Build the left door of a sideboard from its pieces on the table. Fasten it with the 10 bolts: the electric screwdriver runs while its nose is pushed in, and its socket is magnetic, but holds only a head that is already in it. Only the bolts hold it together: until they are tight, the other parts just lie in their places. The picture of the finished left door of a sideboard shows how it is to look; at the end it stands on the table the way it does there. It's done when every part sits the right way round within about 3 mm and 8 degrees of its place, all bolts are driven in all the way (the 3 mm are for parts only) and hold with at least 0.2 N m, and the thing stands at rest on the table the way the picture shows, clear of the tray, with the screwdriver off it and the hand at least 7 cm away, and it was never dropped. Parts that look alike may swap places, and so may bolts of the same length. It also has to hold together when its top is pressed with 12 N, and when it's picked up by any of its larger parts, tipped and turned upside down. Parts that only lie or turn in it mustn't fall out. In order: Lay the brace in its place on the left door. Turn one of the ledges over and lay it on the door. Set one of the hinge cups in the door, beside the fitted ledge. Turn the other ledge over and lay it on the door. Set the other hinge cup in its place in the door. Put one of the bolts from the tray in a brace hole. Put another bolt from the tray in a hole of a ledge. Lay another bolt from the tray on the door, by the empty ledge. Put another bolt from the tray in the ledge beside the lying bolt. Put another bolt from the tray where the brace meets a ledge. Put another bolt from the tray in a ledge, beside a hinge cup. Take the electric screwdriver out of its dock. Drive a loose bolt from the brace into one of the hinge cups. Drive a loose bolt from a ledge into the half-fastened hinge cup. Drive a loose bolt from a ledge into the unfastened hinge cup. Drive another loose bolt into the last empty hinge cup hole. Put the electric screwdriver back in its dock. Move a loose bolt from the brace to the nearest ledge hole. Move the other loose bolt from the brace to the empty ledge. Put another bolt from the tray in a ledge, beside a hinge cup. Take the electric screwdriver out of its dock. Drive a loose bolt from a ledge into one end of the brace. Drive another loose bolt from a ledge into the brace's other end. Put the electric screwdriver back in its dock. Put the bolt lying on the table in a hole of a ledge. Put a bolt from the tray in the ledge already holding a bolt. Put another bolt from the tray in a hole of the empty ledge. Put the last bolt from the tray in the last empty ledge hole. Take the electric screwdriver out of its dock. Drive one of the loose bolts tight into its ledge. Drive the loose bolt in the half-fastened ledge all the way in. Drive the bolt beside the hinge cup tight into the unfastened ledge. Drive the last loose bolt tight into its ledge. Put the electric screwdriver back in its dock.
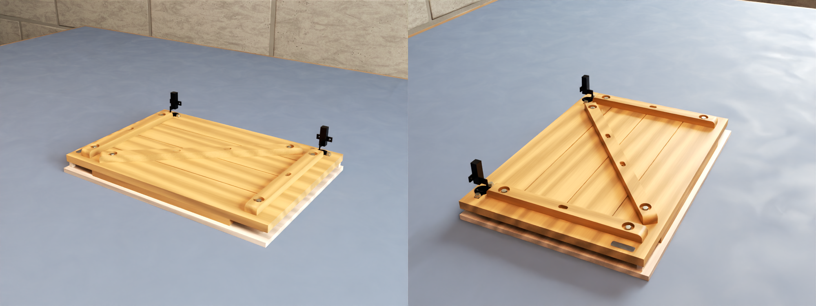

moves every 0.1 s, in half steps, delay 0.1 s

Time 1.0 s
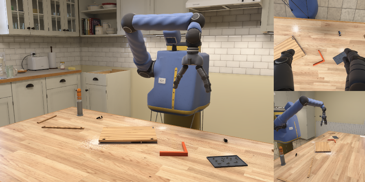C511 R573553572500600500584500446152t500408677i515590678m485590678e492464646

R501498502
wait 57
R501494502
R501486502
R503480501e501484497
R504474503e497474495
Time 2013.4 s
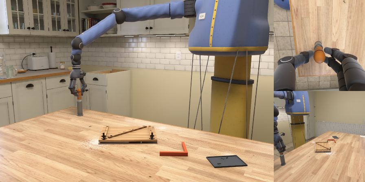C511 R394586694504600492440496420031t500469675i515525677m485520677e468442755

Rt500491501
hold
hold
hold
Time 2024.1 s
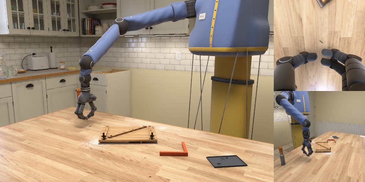C511 R420615634500600500440500420011t500482659i515516660m485516660e474465706

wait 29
R503496500500498500500
R504496498500488500500
R507498495500476500500
R508500494500460500500e506494471
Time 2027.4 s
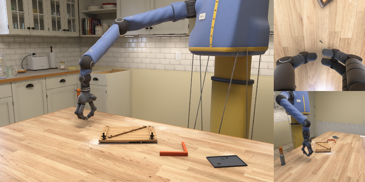C511 R420615634500600500441500419012t500482659i515516660m485516660e474464706

R509500492500446500500e507498472
R507500488500440500500
R510502488500438500500e509514479
R509500489499436502500e509516486
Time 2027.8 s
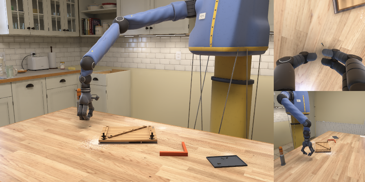C511 R421616632501600500477500403012t500482659i515516660m485516660e475462702

R511500493499436502500e507514488
R510498490500438500500e508512481
R512502489502436501500e508516478
R509500486502436501500e508516481
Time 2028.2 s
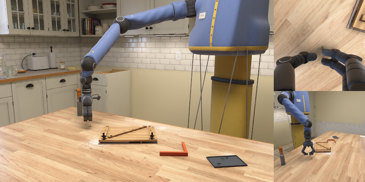C511 R423617630500600500526500403012t500482659i515516660m485516660e475463701

R510498485500438500500e510520482
R511500486500436500500
R510502490500436500500e511514480
R512502492500436500500
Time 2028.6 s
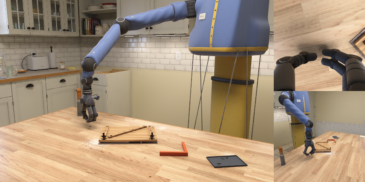C511 R424617626500600500568500427012t500482659i515516660m485516660e476464698

R510500490500438500500e509516486
R510498488500438500500
R510500490500442500500e511518483
R508498491499452502500
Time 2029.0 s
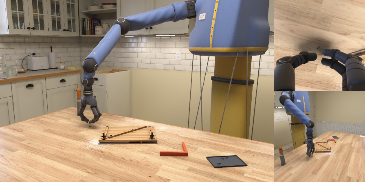C511 R426618624501600500595500468012t500482659i515516660m485516660e477465696

R507502495500466500500
R505500497500482500500
hold
hold
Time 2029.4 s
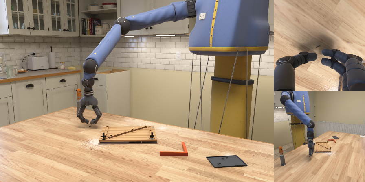C511 R426619622501600500600499494012t500482659i515516660m485516660e477465695

R503496500500500500500
hold
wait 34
R503502505502504501500
R504510511502510501500
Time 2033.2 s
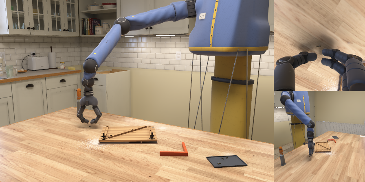C511 R426619622501600500600499495012t500482659i515516660m485516660e477465695

R504516514500512500500
R504516514499512502500
R502514510499508502500
R502512504
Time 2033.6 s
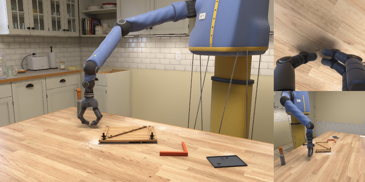C511 R427623625500600500599500486012t500482659i515516660m485516660e477468697

R502506501
hold
hold
hold
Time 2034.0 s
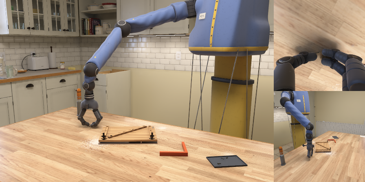C511 R426625626500600500599500485012t500482659i515516660m485516660e478470697

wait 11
R503498500
R503500500
R506500499
R506500499
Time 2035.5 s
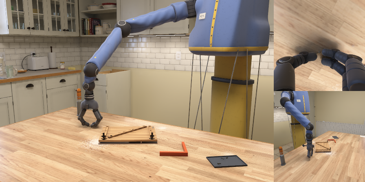C511 R426625626500600500599500485012t500482659i515516660m485516660e478470696

R503500500
R503500500
R503500500
R503496500
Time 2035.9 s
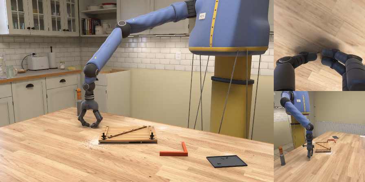C511 R427626626500600500599500485012t500482659i515516660m485516660e478471696

hold
hold
hold
hold
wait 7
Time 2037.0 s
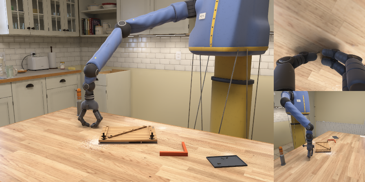C511 R427626626500600500599500485012t500482659i515516660m485516660e478471696

hold
hold
hold
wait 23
Rt500505500i500495500m500495500
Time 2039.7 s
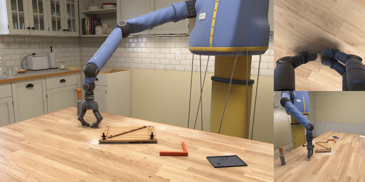C511 R426626626500600500599500485012t500482659i515516660m485516660e478471696

hold
Rt500505500i500495500m500495500
R504496501t500504500i500495500m500495500
Rt500503500i500495500m500495500
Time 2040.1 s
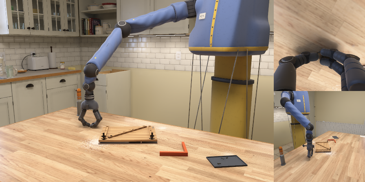C511 R427626626500600500599500485001t500488659i515511660m485512660e478471696

Rt500504500
Rt500501499i500499499m500499499
Rt500502498i500498498m500498498
Ri500497498
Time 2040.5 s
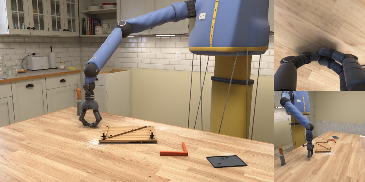C511 R427626626500600500599500485000t500490659i515509660m485508660e478470696

Rt500502498m500498499
Rt500502499
hold
Ri500496498
